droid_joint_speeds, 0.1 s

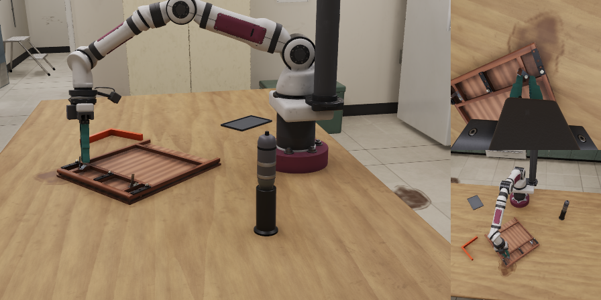R joints 8 63 58 -4 69 -48, 541 -28 802, 5 20 -98, 24 -95 -19, 12. Camera 360 1285 1254, -13 -94 -33, -99 14 -2

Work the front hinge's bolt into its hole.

[0.00, 0.03, 0.00, 0.01, -0.03, 0.01, 0.85]
